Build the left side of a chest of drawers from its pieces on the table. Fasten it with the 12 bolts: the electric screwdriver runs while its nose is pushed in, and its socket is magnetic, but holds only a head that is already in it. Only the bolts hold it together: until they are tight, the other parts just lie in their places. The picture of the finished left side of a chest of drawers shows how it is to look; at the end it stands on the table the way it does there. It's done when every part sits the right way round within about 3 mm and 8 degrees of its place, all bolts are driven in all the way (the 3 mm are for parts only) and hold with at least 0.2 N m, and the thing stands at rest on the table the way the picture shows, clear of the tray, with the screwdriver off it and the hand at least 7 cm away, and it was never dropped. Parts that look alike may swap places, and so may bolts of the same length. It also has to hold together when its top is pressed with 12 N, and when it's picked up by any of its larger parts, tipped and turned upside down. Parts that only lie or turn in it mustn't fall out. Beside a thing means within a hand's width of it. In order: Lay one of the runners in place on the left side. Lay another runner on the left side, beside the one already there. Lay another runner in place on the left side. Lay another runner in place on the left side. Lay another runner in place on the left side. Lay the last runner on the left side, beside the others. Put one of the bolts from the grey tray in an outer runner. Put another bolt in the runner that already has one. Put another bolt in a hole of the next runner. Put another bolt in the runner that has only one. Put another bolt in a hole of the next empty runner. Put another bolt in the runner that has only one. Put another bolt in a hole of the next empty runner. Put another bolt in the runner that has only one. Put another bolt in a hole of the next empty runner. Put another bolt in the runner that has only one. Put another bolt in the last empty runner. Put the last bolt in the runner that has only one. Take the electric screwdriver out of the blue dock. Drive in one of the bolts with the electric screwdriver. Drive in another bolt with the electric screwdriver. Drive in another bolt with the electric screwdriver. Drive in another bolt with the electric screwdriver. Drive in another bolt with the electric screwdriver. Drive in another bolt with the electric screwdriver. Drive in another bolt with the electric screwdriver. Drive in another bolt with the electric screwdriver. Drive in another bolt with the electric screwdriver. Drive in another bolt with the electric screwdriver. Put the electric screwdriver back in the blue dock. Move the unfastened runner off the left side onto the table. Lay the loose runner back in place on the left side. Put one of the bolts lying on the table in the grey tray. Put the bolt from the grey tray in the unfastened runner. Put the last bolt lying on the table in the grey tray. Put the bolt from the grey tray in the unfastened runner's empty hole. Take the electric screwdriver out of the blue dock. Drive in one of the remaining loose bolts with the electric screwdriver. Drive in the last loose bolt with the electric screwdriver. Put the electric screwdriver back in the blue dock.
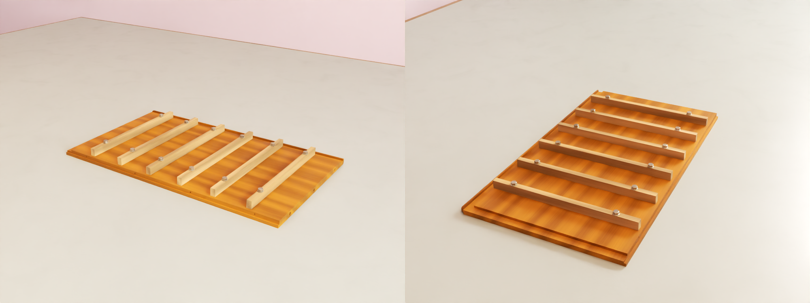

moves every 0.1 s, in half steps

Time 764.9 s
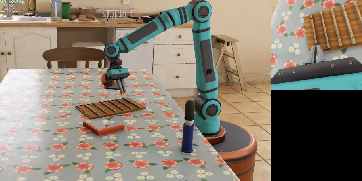C517 R489648709530584454416501446006

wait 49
R503498499
R505502496
R507506493
R512508489
R512508489
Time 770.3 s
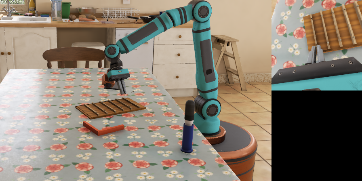C517 R490649708530584454416501446006

R512508489
R510508492
hold
R504504498
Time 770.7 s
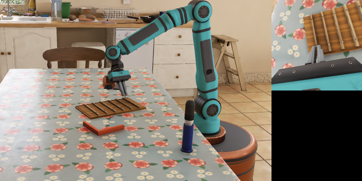C517 R491651707530584454416501446006

R503500499
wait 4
R503498499
hold
R502498497
hold
